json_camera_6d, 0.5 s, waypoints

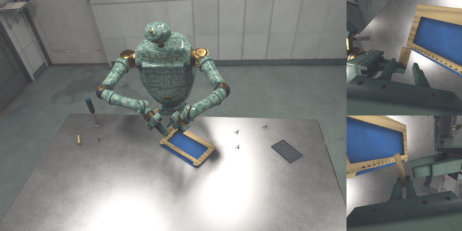R -44 107 1583, 67 75 -2, 46 -44 -77, 10. L -9 78 1574, -46 44 77, 67 75 -3, 46. Base. Camera 1282, -11 -74 -66
{"right": {"position": [-0.044, 0.107, 1.583], "rotation": [0.585, -0.502, 0.637, 0.463, -0.438, -0.771], "gripper": 0.010}, "left": {"position": [-0.009, 0.078, 1.574], "rotation": [0.590, -0.502, 0.632, 0.665, 0.746, -0.028], "gripper": 0.046}, "base": [0.000, 0.000, 0.000]}

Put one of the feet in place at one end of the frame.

{"right": {"position": [-0.044, 0.107, 1.583], "rotation": [0.585, -0.503, 0.636, 0.463, -0.438, -0.771], "gripper": 0.000}, "left": {"position": [-0.021, 0.088, 1.593], "rotation": [0.594, -0.496, 0.634, 0.653, 0.757, -0.019], "gripper": 0.046}, "base": [0.000, 0.000, 0.000]}
